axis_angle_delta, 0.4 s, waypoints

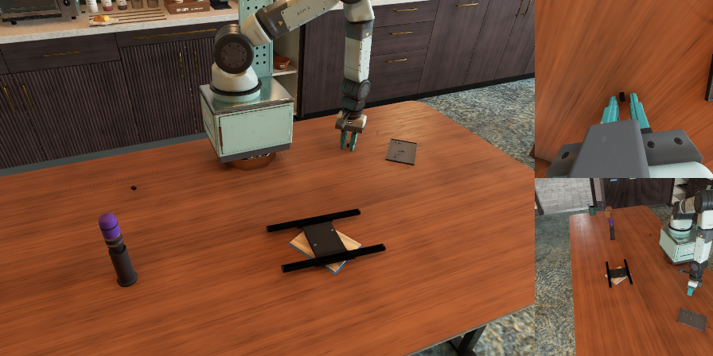R 88 349 772, 0 1 -100, 69 72 0, 23. Camera 1099 -329 1505, -76 28 -59, 35 94 -1

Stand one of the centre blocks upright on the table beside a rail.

gripper: 0.0
